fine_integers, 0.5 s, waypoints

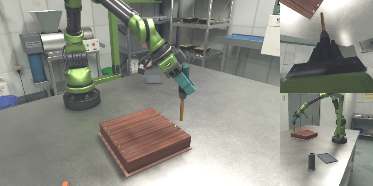R 489 160 192, 46 44 -77, -69 72 0, 33. Camera 847 -312 432, -72 56 -41, 62 78 -2
48941,16026,19158,-9283,23065,3288,3277

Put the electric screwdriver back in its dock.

36053,29786,20841,-13696,21222,4894,26
